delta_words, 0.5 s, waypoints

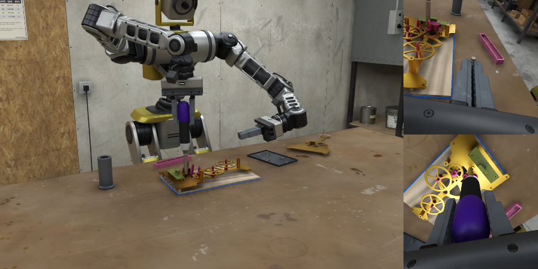R -52 260 1148, 3 100 1, -100 3 3, 35. L 133 354 1333, -93 21 -31, -31 0 95, 2. Base. Camera 450, 0 25 97, 100 1 0

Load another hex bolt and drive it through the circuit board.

R left 2 down 3 near 3 tipleft 1 close 10 L right 0 open 1 B500500500
